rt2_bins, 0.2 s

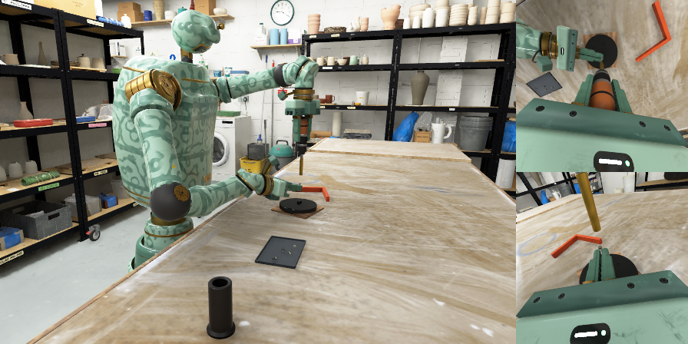R 469 -1 80, 72 66 -22, 68 -74 0, 2. L 479 5 247, 0 0 -100, 71 71 0, 32. Base. Camera 535 -1092 385, -18 96 -23, 98 18 0

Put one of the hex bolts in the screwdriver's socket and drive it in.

0 128 128 128 128 128 128 255 127 129 120 128 128 128 204 128 128 128
